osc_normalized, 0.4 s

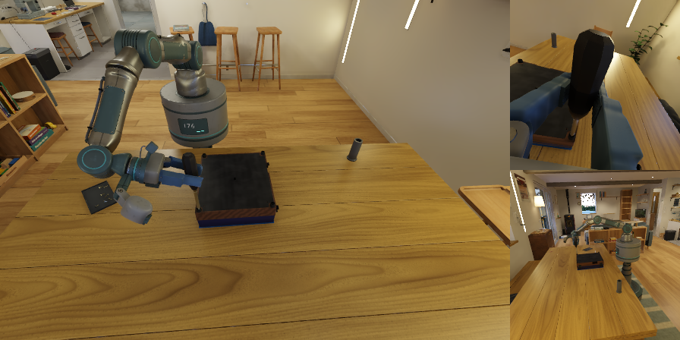R 743 109 1004, 0 95 -30, 100 0 -2, 31. Base. Camera 1224 226 1467, -74 7 -67, 7 100 2

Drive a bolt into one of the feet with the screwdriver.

[-0.011, -0.005, -0.010, 0.000, 0.000, 0.000, 0.99, 0.000, 0.000, 0.000]
